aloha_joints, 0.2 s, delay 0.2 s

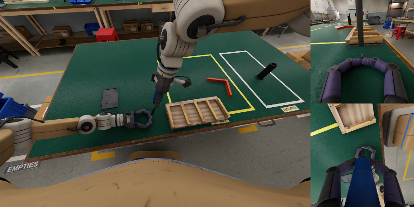R joints 117 2 -100 98 -66 22 20, 342 -6 161, -3 18 -98, -98 16 6, 24, tips 0 -20 146, 0 21 147. L joints 45 41 -95 97 4 19 132, 335 18 7, 17 -97 -19, -99 -17 0, 0, tips 0 7 129, 0 -6 130. Torso joints 420. Base. Head 0 57. Camera 99 1 515, 54 0 -84, 0 -100 0
[0.783, 0.715, -1.653, 1.689, 0.073, 0.338, 2.312, 0.00, 0.000, 0.007, 0.129, 0.000, -0.006, 0.130, 2.038, 0.040, -1.750, 1.716, -1.145, 0.388, 0.358, 0.19, 0.000, -0.020, 0.146, 0.000, 0.021, 0.147, 0.420, 0.000, 0.000, 0.000, 0.001, 0.996]

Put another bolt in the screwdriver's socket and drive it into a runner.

[0.783, 0.715, -1.653, 1.688, 0.073, 0.338, 2.312, 0.00, 0.000, 0.004, 0.127, 0.000, -0.002, 0.128, 2.002, 0.033, -1.764, 1.730, -1.131, 0.343, 0.369, 0.07, 0.000, 0.007, 0.132, 0.000, -0.019, 0.124, 0.420, 0.000, 0.000, 0.000, 0.000, 0.996]
